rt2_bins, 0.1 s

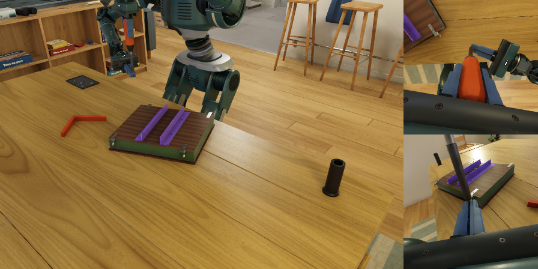R 327 -61 132, 33 91 -23, 94 -35 0, 1. L 332 -49 302, 0 0 -100, -27 -96 0, 30. Base. Camera 1159 1033 661, -65 -55 -52, -65 76 0

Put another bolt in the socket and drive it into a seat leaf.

0 128 128 128 128 128 128 255 128 128 128 128 128 127 253 128 128 128
